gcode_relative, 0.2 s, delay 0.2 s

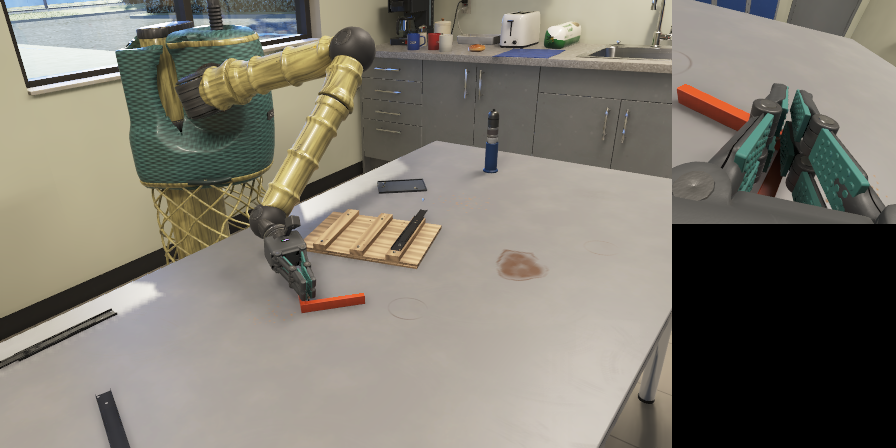R 538 -828 809, 59 -77 -24, -80 -61 0, 7. Base. Camera 831 -1717 1374, -22 88 -42, 98 21 -6

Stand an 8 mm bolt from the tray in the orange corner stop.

G91 G1 X-0.8 Y-0.5 Z0.3 A0.0 B0.0 C0.0 S5.9
